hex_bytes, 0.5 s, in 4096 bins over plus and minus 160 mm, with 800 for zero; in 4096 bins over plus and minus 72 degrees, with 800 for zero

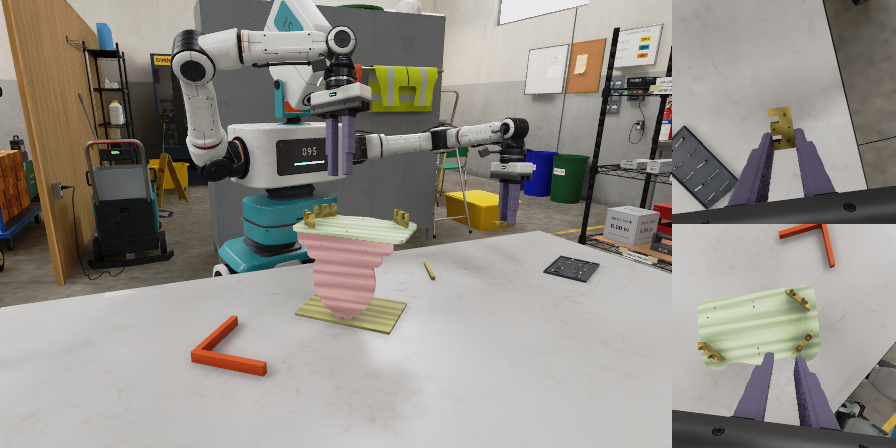R 9 131 886, 0 97 -25, -78 15 60, 26. L 496 323 1186, -1 99 -11, -23 10 97, 27. Base. Camera 409, 0 27 96, 100 0 0

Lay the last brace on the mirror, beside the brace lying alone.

79378E6789DE691519CB7CED6045B88E886D8F2FF2800800800
